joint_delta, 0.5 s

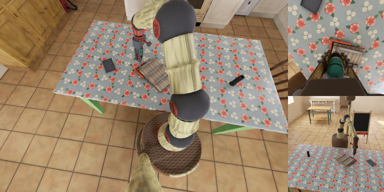R joints 0 19 26 81 1 54 -40, 652 2 935, 0 1 -100, 63 -78 -1, 34. Torso joints 155. Base. Camera 35 173 1622, 38 -13 -92, -31 -95 0

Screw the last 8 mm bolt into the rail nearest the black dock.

R500501502501500495500468 B500500500
